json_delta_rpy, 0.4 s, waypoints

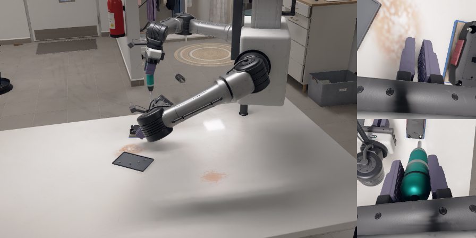R 480 -59 311, 25 10 -96, 36 -93 -1, 32. L 503 69 59, 60 7 -80, 13 -99 1, 9. Base. Camera 62 1578 948, 16 -87 -46, -99 -17 -2

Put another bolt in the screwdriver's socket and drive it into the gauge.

{"right": {"position": {"x": 0.1, "y": -0.2, "z": 0.4}, "grip": 0.00}, "left": {"position": {"x": 1.8, "y": 40.6, "z": -3.3}, "rotation": {"roll": -2.3, "pitch": 18.2, "yaw": 30.9}, "grip": 0.10}, "base": {"forward": -0.2, "left": 0.0, "turn_left": 0.0}}
